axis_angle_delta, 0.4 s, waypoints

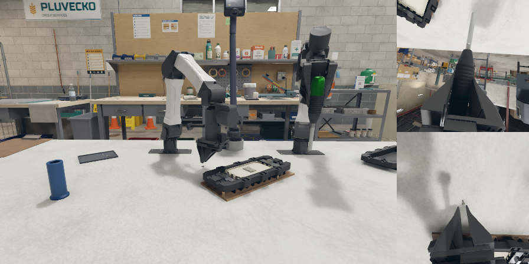R 252 -145 32, 1 1 -100, -77 64 0, 14. L 374 185 254, 77 -27 -58, 33 94 0, 35. Camera 1019 -143 312, -97 -3 -22, -3 100 0

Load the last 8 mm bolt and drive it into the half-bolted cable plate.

right position: -0.1 -0.1 -1.8; rotation: -0.72 0.69 0.00 0.4; gripper: 1.5
left rotation: -0.25 -0.67 -0.70 0.1; gripper: 2.5
